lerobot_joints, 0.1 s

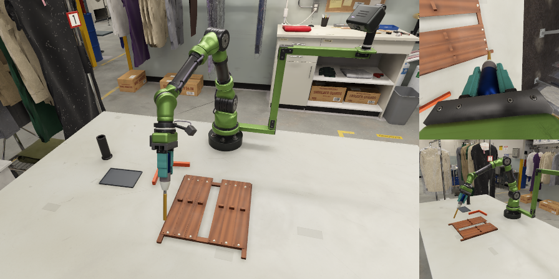R joints 9 15 -11 104 17 44 38, 476 -101 191, 48 9 -87, 87 2 49, 34. Camera 987 174 691, -80 -21 -56, -24 97 -2
{"j1.pos": 9.0, "j2.pos": 15.2, "j3.pos": -10.8, "j4.pos": 104.3, "j5.pos": 16.6, "j6.pos": 44.1, "j7.pos": 38.5, "grip.pos": 36}

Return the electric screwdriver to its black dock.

{"j1.pos": 12.4, "j2.pos": 13.3, "j3.pos": -12.3, "j4.pos": 98.6, "j5.pos": 10.6, "j6.pos": 56.8, "j7.pos": 31.8, "grip.pos": 26}
